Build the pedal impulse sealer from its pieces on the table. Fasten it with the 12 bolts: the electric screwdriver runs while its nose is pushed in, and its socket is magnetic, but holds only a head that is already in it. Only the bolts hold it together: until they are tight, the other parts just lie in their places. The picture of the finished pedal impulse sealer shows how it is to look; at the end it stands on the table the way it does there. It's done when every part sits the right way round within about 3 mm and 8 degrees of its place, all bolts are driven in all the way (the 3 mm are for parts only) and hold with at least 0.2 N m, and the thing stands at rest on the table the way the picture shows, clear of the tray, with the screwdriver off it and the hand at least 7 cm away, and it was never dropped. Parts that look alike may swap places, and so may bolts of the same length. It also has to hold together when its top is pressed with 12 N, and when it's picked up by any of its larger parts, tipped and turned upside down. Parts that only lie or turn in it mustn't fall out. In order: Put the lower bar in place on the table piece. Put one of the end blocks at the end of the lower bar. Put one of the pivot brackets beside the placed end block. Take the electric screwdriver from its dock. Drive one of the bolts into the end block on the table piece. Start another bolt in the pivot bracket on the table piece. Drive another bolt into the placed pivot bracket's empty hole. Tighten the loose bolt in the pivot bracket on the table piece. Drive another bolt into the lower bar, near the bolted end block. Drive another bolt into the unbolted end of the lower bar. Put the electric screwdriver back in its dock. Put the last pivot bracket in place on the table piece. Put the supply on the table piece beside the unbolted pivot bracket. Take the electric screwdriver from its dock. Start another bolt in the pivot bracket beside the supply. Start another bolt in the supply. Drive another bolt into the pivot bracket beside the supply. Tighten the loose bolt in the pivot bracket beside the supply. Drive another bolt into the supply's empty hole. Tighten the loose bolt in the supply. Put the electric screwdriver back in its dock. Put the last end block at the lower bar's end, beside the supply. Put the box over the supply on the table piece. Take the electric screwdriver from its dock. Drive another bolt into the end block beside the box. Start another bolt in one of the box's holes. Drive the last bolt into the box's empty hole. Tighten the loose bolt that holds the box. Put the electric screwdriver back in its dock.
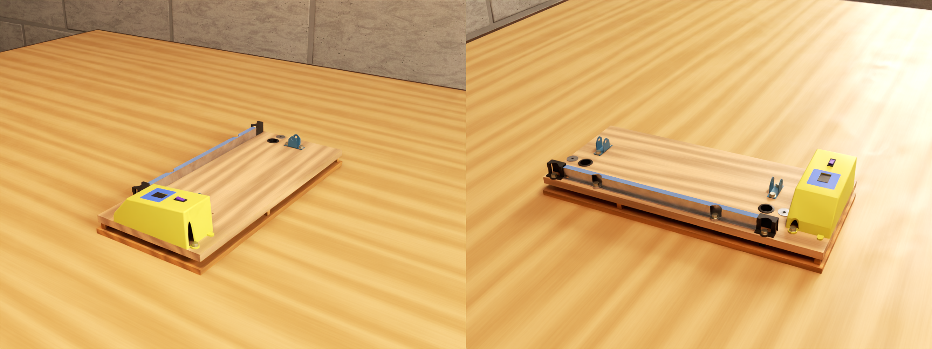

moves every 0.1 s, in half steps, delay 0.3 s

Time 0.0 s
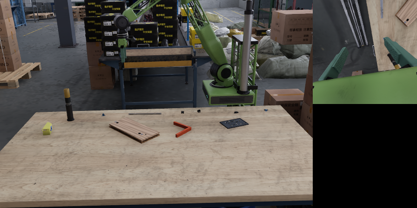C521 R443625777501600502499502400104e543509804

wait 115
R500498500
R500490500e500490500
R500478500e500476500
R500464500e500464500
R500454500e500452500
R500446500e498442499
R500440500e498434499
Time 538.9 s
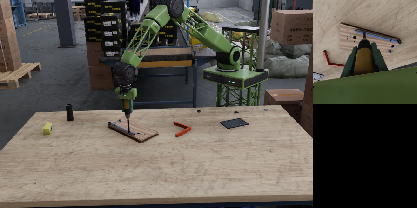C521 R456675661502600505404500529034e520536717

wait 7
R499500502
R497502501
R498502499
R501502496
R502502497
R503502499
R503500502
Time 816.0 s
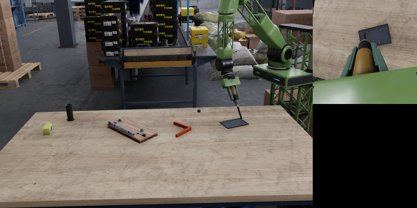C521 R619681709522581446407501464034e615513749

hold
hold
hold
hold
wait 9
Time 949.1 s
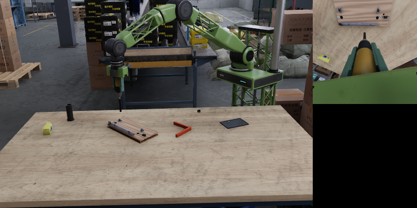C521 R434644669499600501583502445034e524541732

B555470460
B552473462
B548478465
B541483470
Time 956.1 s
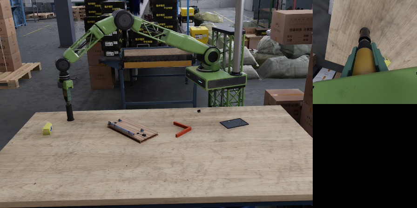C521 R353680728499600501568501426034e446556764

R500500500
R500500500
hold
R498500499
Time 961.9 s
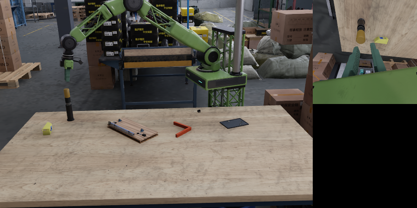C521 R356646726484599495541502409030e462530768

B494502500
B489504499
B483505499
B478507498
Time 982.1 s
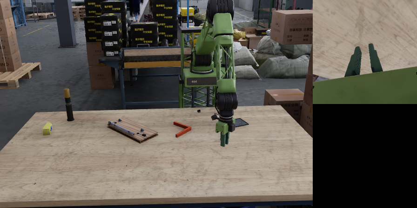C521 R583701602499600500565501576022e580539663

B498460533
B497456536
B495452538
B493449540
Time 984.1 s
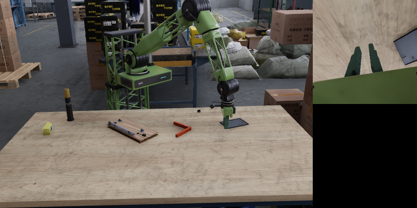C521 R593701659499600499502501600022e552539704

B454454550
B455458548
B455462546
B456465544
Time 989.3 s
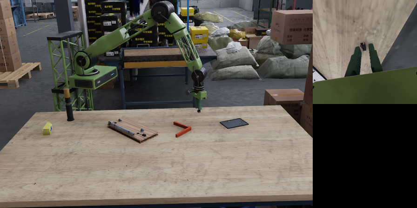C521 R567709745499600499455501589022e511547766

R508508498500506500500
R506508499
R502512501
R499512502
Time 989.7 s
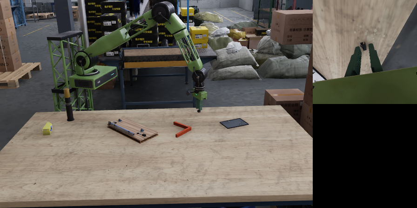C521 R569711745499600499459501591022e512548766

R500510500
R500508500
R498508499
R498506499
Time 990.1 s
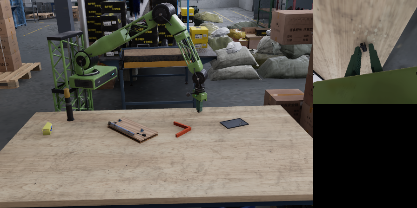C521 R569713745499600499459501591022e513550766

R500504500
R500504500
R500504500
R500504500
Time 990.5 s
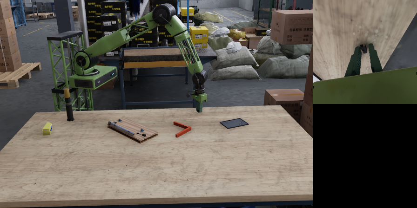C521 R569714745499600499459501591022e513551766

R502504501
R502506501
R500500500
hold
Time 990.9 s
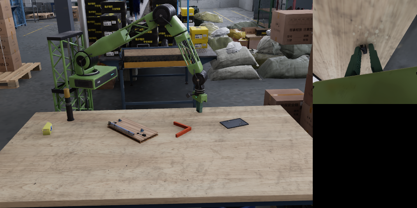C521 R569715745499600499459501591021e513551766

hold
hold
hold
hold
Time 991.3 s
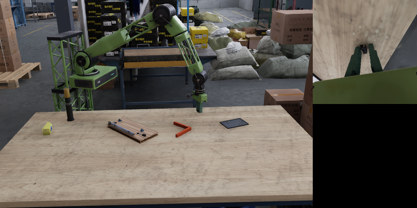C521 R569714745499600499459501591022e513551766

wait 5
R502498501
hold
R500498500
R500500500500500500485
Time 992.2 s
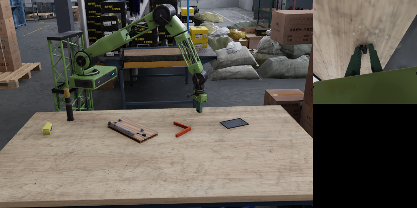C521 R569714745499600499459501591022e513551766

R500500500
hold
hold
hold
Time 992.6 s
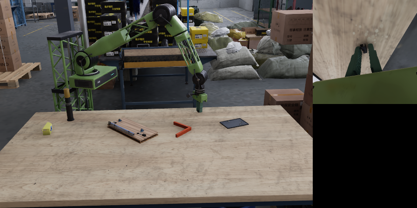C521 R569714745499600499459501591009e513551766

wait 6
R499496502
R497482501
R492468502500502500500
R482462505500512500500
R476462508500524500500
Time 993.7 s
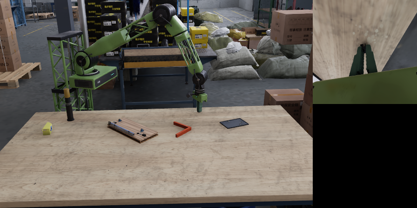C521 R568713745499600499459501591009e512549766

R469468510500530500500
R466474511500532500500
R465476512500534500500
R464478514500534500500
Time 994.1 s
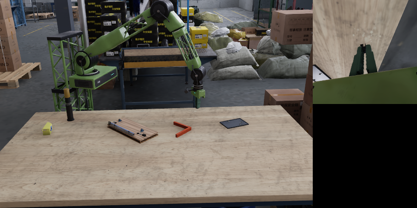C521 R564705746500600499471501596009e508541768

R462480513502530501500
R466484511502528501500
R472486510500524500500
R476488510500518500500
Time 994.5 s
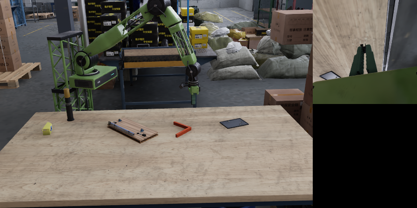C521 R556700749500600499496501600009e503534769

R477490509500514500500
R481492506500510500500
hold
hold
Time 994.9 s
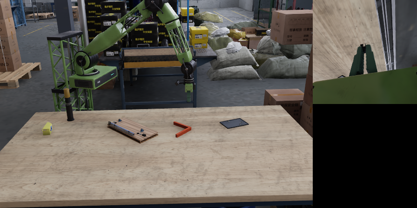C521 R550697751500600499512501599009e501530770

R500500500
hold
hold
B500500496
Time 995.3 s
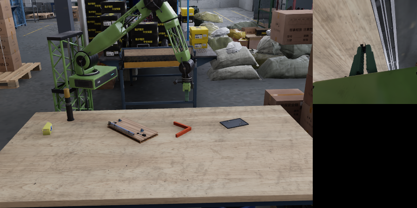C521 R548696752500600499516501599009e500529770

B500500487
B501500475
B502501463
B502501452
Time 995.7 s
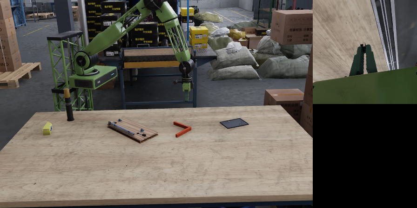C521 R547696749499600499517501599009e499529768

B502501442
B502501434
B503501429
B503502427
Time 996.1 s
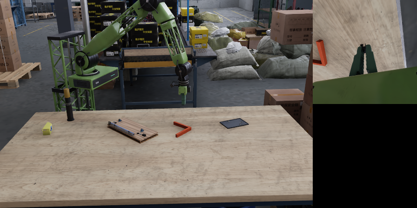C521 R538696727499600499528501596009e490529748

B502502426
B502502427
B502502430
B502502435
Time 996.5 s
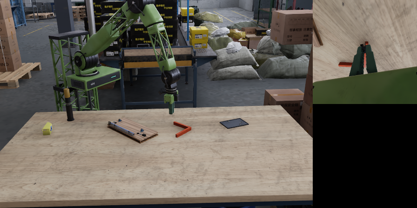C521 R513696690499600499549501587009e471529721

B502502443
B501501452
B501501463
B501501475
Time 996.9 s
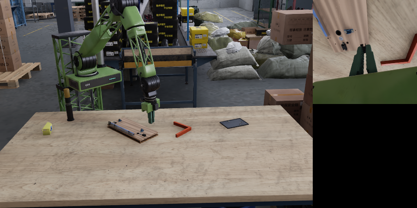C521 R478696658499600500567501574009e448529700

B500501487
hold
hold
hold
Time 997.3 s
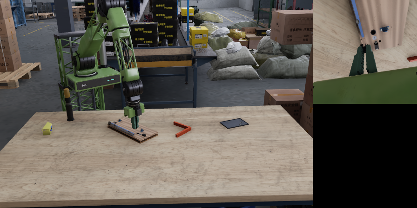C521 R465696649499600500573501568009e438529694

hold
hold
hold
hold
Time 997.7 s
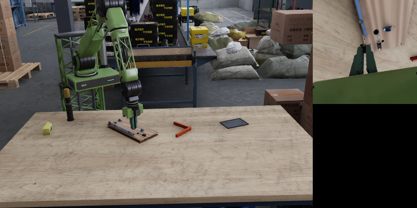C521 R465696649499600499573501568009e438529694

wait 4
R502506501
R505516503
R508528503
R508538503500498500500
R505540503
R502532501
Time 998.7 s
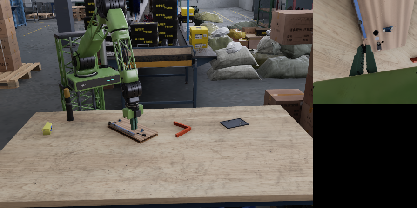C521 R465700650499600500573501568009e439531692

R500518500
R500508500
hold
hold
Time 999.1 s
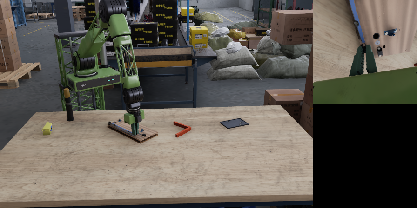C521 R466707650499600500573501569009e442536690

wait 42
R500502500
R500506500
R501508498
R500506500498500499500
hold
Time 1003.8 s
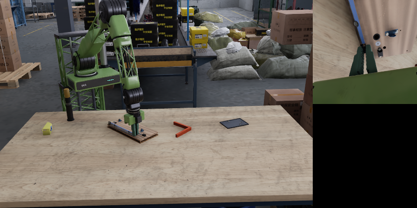C521 R466707650499600500573501569009e442537689

R499502502
R498504503
hold
hold
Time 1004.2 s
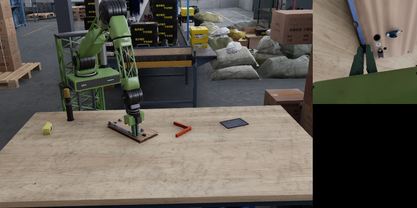C521 R466709650500600499573501569009e442538689

hold
hold
hold
hold
hold
hold
R500504500
hold
R500500500
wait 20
R499500502
hold
R499500502
hold
hold
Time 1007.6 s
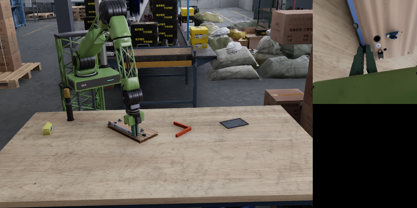C521 R466709651499600499573501569009e442538689

hold
R500500500500500500504
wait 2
R500500500500500500497
hold
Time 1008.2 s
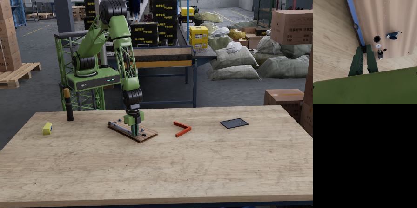C521 R466709651500600499573501569013e442538689

hold
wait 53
R500500500500500500505
R500496500
R500490500
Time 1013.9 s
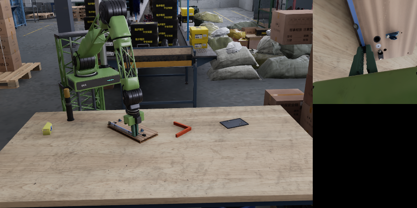C521 R466709651500600499573501569009e442538689

R500484500
R500480500
R499472497
R501464488502504501500
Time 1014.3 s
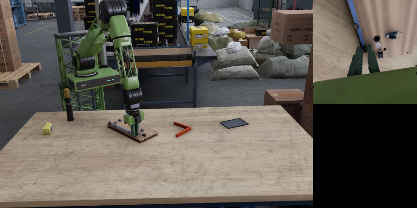C521 R466707651500600499573501569014e441536690

R501454467502514501500
R502450448502522501540
R500450437500526500540
R501454435500526500540
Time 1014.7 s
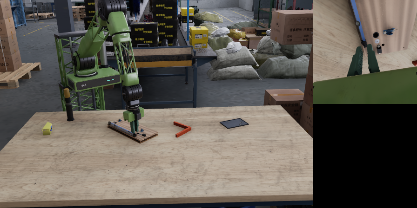C521 R466699647499600499576501565014e439531692

R501460442502524501540
R502468451502518501533
R501476462499512502500
R501484474
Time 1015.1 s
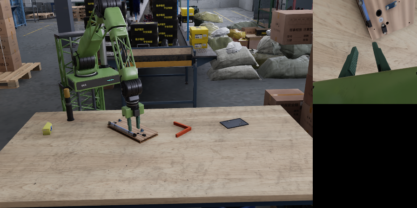C521 R466689635498600500586501551054e434529691

R501492488500502500500
hold
R500500500
hold
